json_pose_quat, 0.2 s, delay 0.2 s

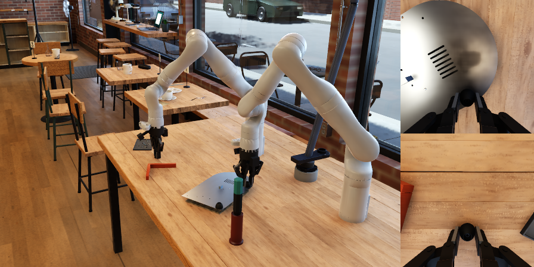R 512 -496 786, 0 0 -100, 0 -100 0, 27. L 304 -4 814, 0 0 -100, -100 0 0, 26. Camera 1146 1254 1576, -42 -84 -35, -90 44 0
{"right": {"position": [0.512, -0.496, 0.786], "rotation": [0.000, -1.000, -0.001, 0.002], "gripper": 0.027}, "left": {"position": [0.304, -0.004, 0.814], "rotation": [0.000, -0.709, 0.706, -0.001], "gripper": 0.026}}

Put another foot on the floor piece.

{"right": {"position": [0.512, -0.496, 0.787], "rotation": [0.000, -1.000, 0.000, 0.001], "gripper": 0.000}, "left": {"position": [0.304, -0.005, 0.813], "gripper": 0.042}}
